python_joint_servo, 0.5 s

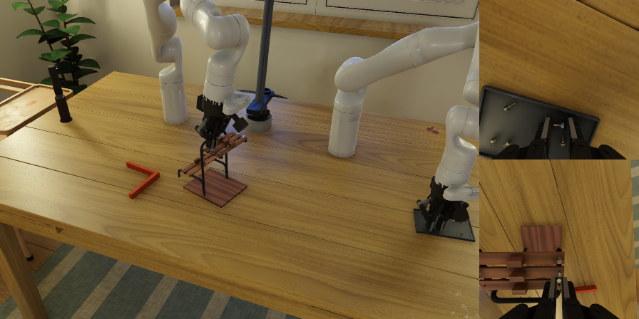R joints 32 47 -29 58 25 90 16, 475 28 219, -5 -18 -98, 95 -30 1, 6. L joints 97 -57 122 109 62 53 -31, 372 636 28, 0 0 -100, 40 -92 0, 19. Camera 1344 449 814, -77 -30 -57, -36 93 -1
right.servo_j([0.550, 0.816, -0.504, 1.016, 0.429, 1.572, 0.281])
right.gripper.move(0.006)
left.servo_j([1.702, -0.990, 2.135, 1.911, 1.086, 0.922, -0.546])
left.gripper.move(0.019)

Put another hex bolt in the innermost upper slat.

right.gripper.move(0.000)
left.servo_j([1.698, -0.973, 2.117, 1.910, 1.072, 0.942, -0.526])
